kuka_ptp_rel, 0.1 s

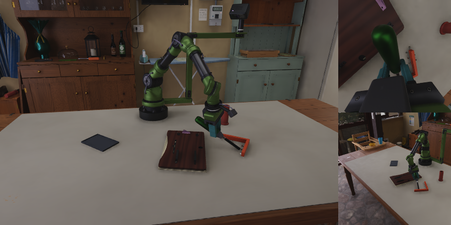R joints -37 40 -19 87 9 77 117, 395 240 68, -21 20 -96, -70 65 29, 32. Camera 1257 -93 507, -92 14 -36, 15 99 0

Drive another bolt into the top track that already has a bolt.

PTP_REL {A1 -0.08, A2 0.16, A3 0.03, A4 -0.32, A5 -0.04, A6 0.15, A7 0.14}
GRIP(22.5)
